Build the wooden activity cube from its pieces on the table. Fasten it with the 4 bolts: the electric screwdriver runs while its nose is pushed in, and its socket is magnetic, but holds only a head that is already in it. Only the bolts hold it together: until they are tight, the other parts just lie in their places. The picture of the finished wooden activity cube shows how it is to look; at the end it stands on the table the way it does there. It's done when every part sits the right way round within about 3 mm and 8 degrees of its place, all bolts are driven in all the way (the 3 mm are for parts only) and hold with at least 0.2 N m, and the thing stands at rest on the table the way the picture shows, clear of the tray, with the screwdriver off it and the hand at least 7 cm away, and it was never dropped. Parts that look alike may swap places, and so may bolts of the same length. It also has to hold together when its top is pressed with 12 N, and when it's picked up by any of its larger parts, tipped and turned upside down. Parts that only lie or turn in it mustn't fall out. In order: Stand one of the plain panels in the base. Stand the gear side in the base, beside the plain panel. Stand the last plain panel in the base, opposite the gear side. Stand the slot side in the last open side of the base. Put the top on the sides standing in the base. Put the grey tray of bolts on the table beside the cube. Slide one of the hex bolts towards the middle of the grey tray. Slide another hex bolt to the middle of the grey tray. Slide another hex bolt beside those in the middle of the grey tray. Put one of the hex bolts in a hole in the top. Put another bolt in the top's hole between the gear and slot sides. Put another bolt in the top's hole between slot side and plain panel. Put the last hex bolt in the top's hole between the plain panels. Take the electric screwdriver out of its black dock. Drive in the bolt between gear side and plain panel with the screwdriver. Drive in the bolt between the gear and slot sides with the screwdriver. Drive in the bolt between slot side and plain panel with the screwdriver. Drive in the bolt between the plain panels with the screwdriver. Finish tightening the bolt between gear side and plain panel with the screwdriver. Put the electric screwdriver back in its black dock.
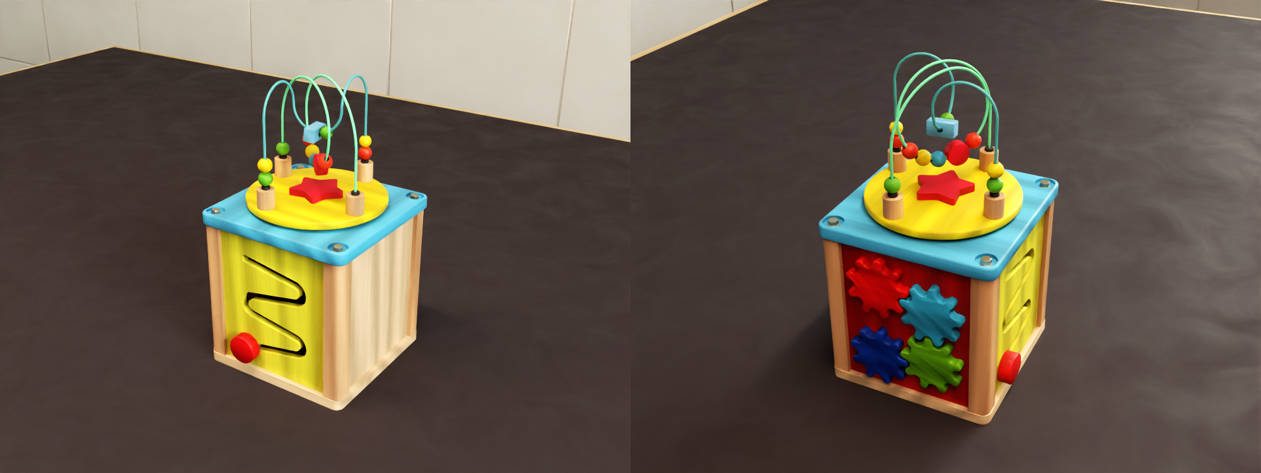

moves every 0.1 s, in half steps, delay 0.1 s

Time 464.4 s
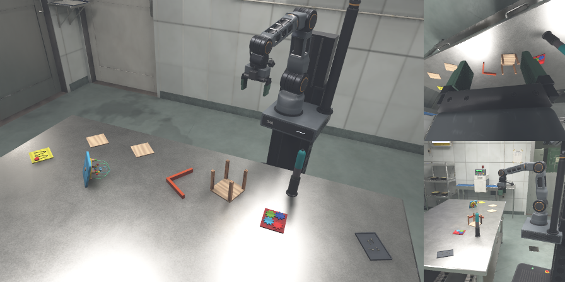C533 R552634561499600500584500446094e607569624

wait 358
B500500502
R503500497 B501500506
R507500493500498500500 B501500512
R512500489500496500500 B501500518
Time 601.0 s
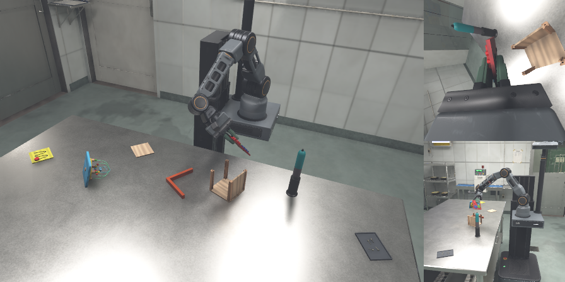C533 R530660501572566479433559455012e535585573

R506502503498474527500
R503504503498474527500
R503506503498474527500
R503510503498472527500
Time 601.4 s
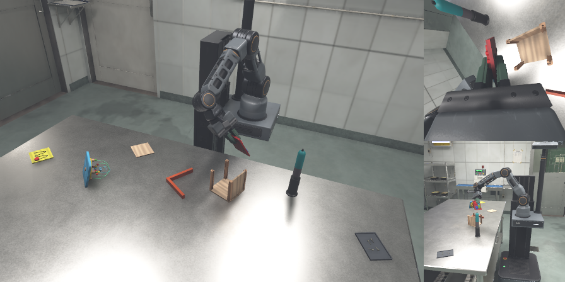C533 R531660502562578490432546443012e538584573

R501514501498474527500
R500520500497474525500
R501528501497478523500
R501542501498486516500
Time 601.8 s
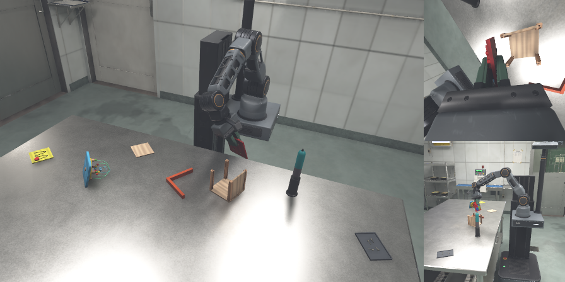C533 R531666502546589499437532429012e541584571

R500548503500494508500
R500544500
R500530500
R500514500
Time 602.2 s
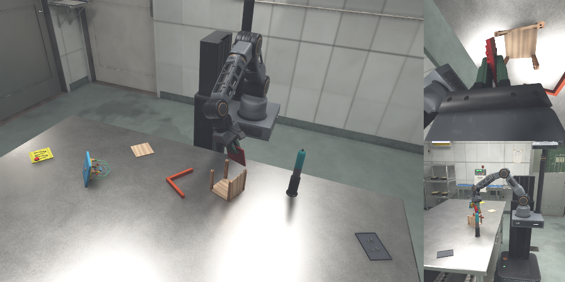C533 R531674502544590500438530428012e541586569

hold
hold
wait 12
R500502500
R501508499
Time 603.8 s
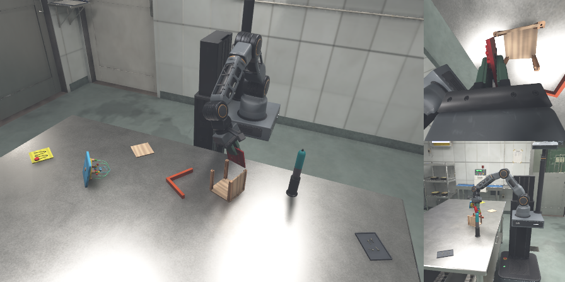C533 R531674502544590499438530428012e541586568

R503514497
R500512497
R499508499
hold
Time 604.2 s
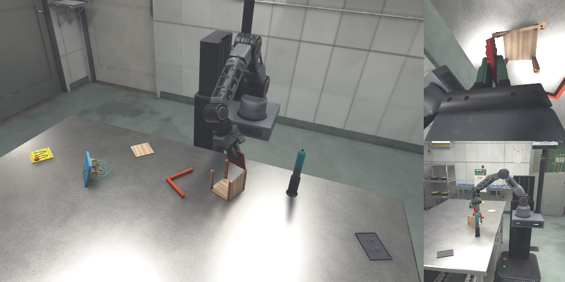C533 R531676502545589499438531428012e540587567

R500504500
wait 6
R499504501
R497504503
hold
R496504501
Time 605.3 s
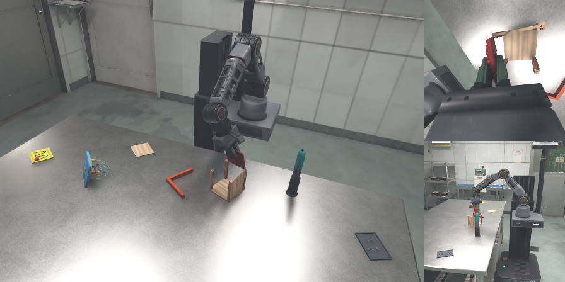C533 R531676502545589499438531428012e540587567

R496504499
R497504497497500506500
R501504499491498508500
R504502504486500514500
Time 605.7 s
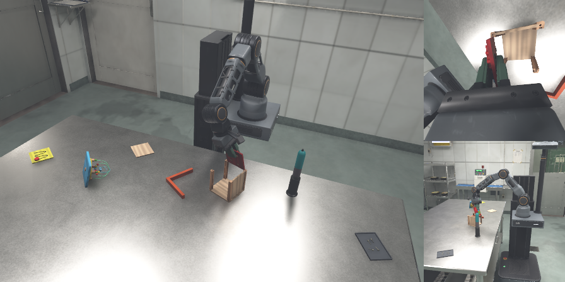C533 R531676502542591497437526427012e540586568

R508502509478500518500
R511502512476500521500
R510504510478498518500
R506504506487498512500
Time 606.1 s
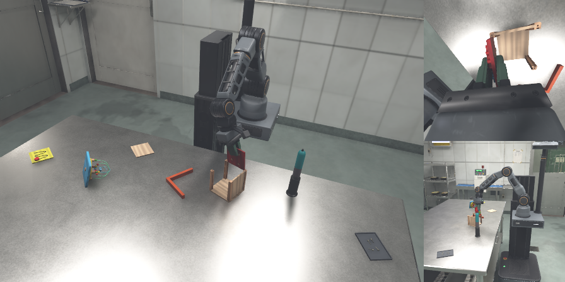C533 R533676504530594482435506424012e545580575

R503502503
hold
R500500500
hold
R500502500
R503508503497500503500
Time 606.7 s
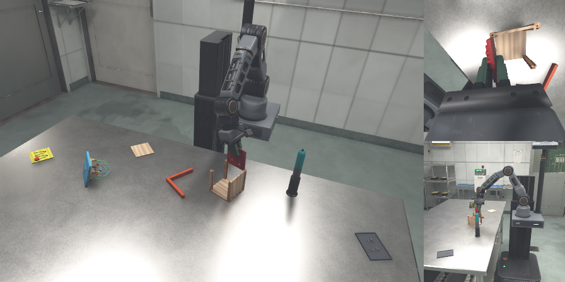C533 R533677504528594481435505424012e546579576

R504516504493500504500
R504530504494500506500
R503542503497500503500
R503552500
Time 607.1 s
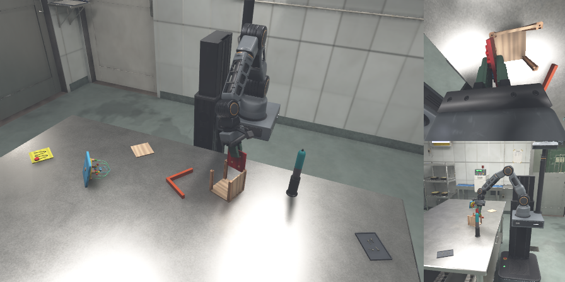C533 R534682505525594478435499424012e546580575

R501556501
R500560500
R499558499
R499544499
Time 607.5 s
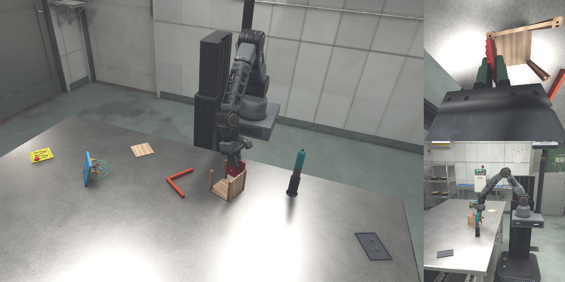C533 R534696505526594478435500424012e543585569

R500530500
R500522500
R499518501
hold
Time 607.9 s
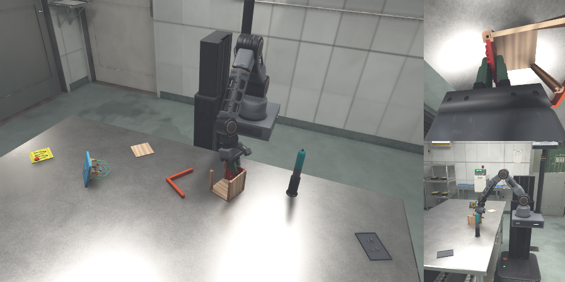C533 R534700505526594477435499424012e542587566

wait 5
R499504499500500500515
R499504499500500500511
hold
hold
hold
hold
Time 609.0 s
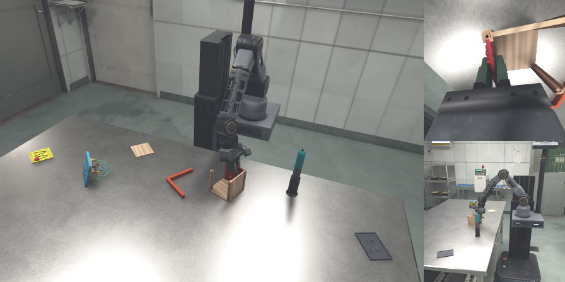C533 R534700505525594478435499424015e542588566

R500500500
hold
hold
hold
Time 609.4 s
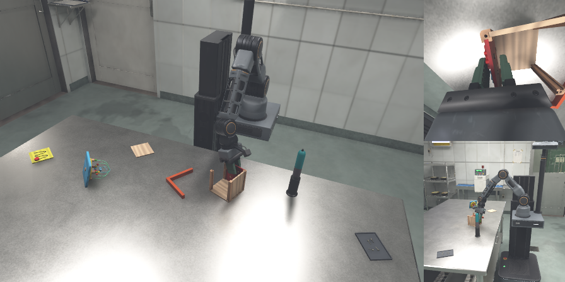C533 R534700505526594478435499424023e542588566

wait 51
R500492500
R500472500
R500448500500500500540
R499432501499502501540
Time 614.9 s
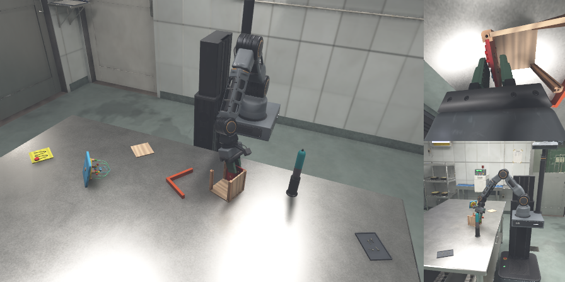C533 R534697505526594477435499424023e543585569

R489430505499504504540
R460440516498508510540
R430460528501514516540
R414492538508518514540
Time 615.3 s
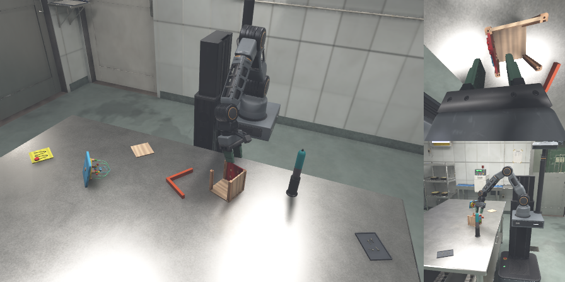C533 R526682509518595475431494428055e545579578

R409520543514520512539
R408538549518520510500
R411546555517520509500
R413550556518520507500
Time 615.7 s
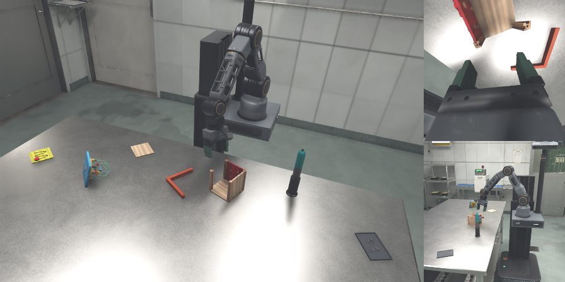C533 R507688519508598484422496438091e538581578

R417554555518520507500
R424554554518518507500
R434550552515514507500
R451538541513510507500
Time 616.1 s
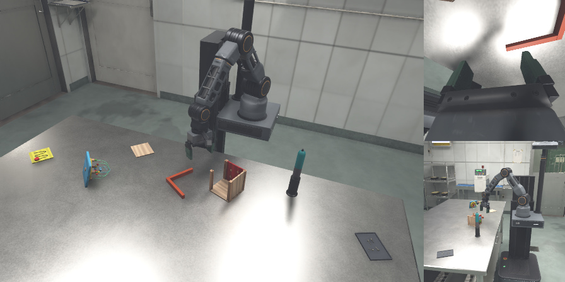C533 R492698529503600494415499447094e528587575

R468526528508508506500
R486514514506504503500
hold
R500500500
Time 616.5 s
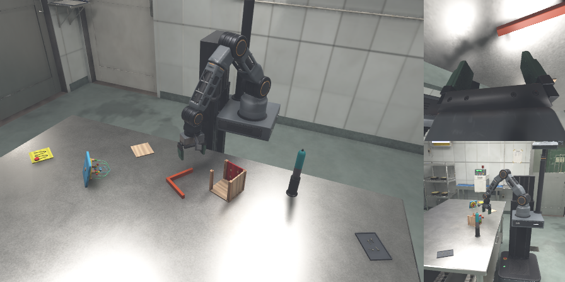C533 R486703534500600500413500451094e525589575

hold
hold
B496500500
B486500500
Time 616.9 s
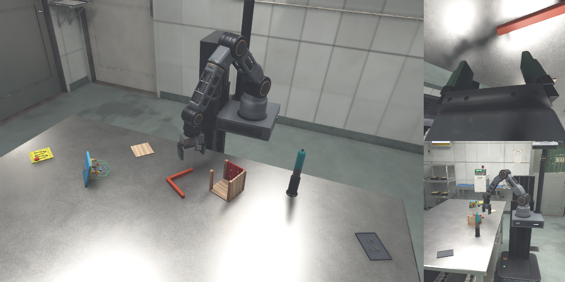C533 R486702534500600500413500451094e525589575

B472500500
B460500499
B450500499
R499500501 B442500499
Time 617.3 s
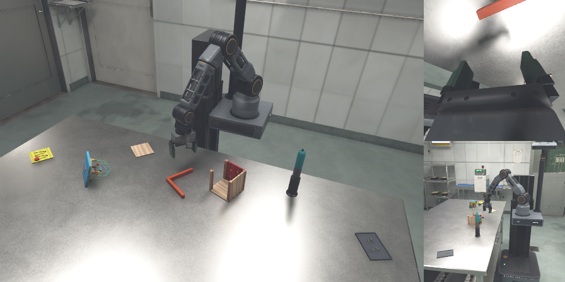C533 R472702539500600500413500451094e510589580

B436500499
B435500499
B437500499
B441500499
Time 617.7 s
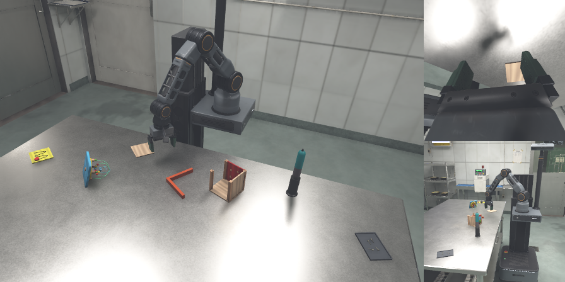C533 R446702549500600500413500451094e485589589

B447500499
B457500499
B469500499
R503500497 B483500500
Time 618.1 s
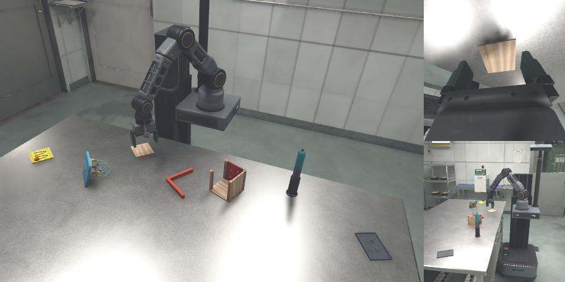C533 R428702556500600500412500452094e467589596

hold
hold
hold
hold
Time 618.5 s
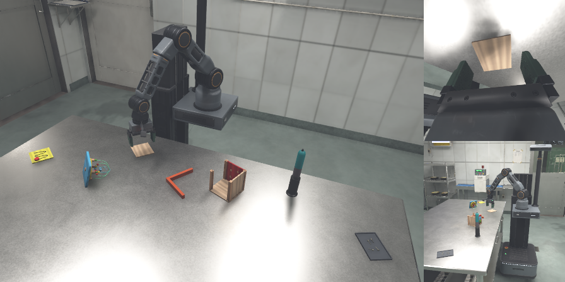C533 R427703556500600500412500452094e466589596

hold
hold
hold
hold
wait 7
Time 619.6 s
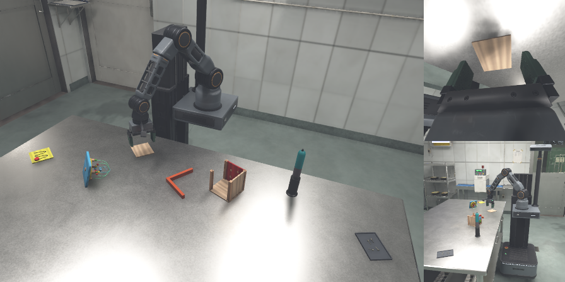C533 R427703556500600500412500452094e466589596

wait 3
R500502500
R500516506
R500534514
R498546518
R497550517
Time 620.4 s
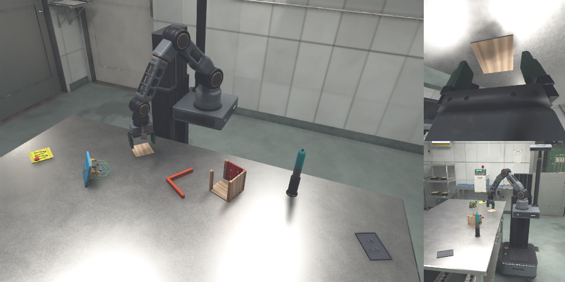C533 R427710558500600500412500452094e463592595

R498544513
R498532507
R500524503
R501522499
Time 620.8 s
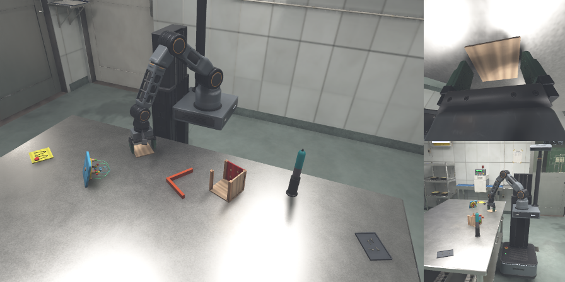C533 R426717560500600500412500452094e460596593

R501514499
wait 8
R500502500500500500460
R500502500500500500460
R500500500500500500460
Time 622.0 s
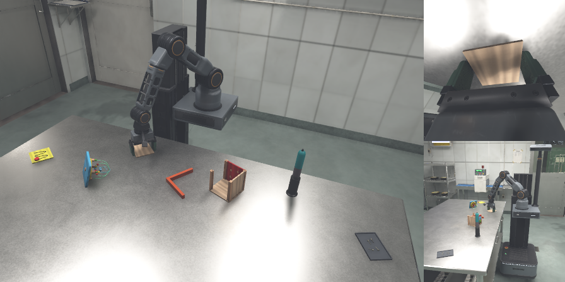C533 R427718559500600500412500452094e460597592

R500500500499500501460
R500500500499500501490
R500502500500500500490
R500502500500500500490
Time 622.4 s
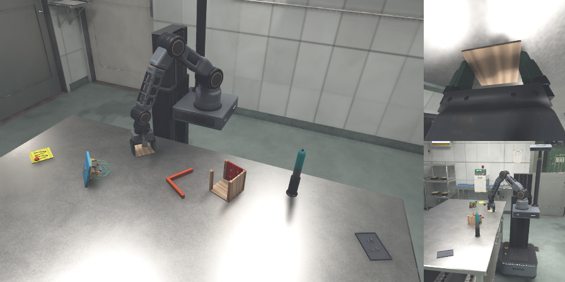C533 R427718560500600500412500452087e460597592

hold
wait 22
R499496499
R499476499
R499454499
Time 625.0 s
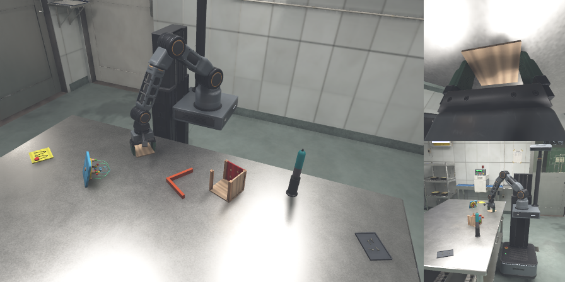C533 R426717559500600500412500452087e460596593

R503436497
R511428492501498499500
R536426477501494499500
R560428462500490500500
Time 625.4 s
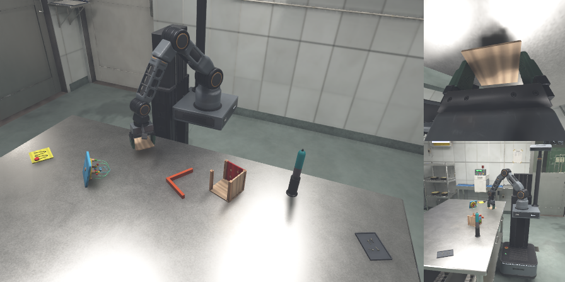C533 R428704558500600500413500451087e468587597

R576440452500490500500
R582450449500490500500
R585456447500490500500
R587458447499492499500
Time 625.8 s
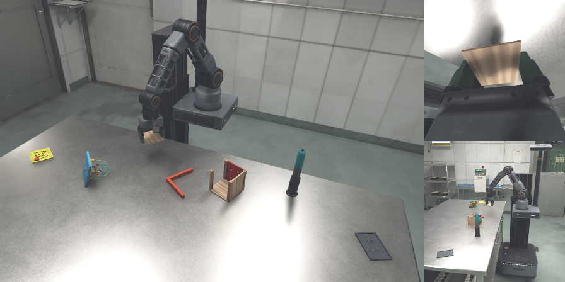C533 R444691548499600500417499444087e480581598

R589462445500492497500
R587466444501492499500
R587468441500492500500
R589470442499492499500
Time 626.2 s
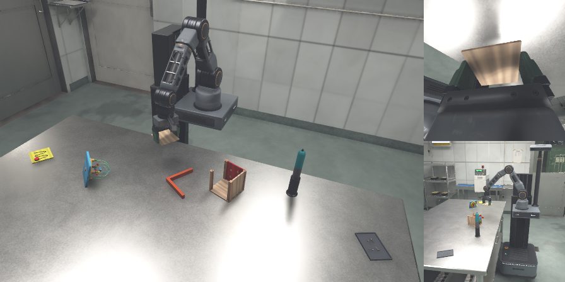C533 R463683536499600500420500440087e489580597

R587474441499492499500
R587478441500492500500
R587482441500494500500
R587484441499494499500
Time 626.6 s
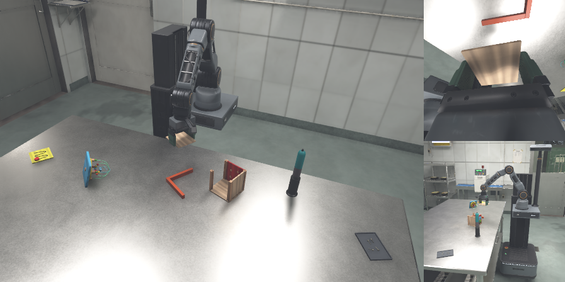C533 R481678524499600500424499435087e496581592

R589486440499492499500
R593488438500492500500
R596492438500492500500
R599496438499490499500
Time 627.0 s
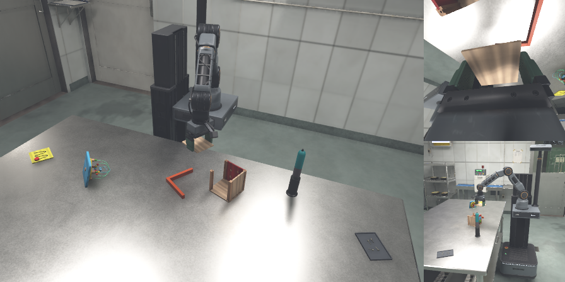C533 R501675511499600500427499431087e503586585

R597500440499490499500
R593508441499490499500
R585526447500488500500
R570542455500490500500
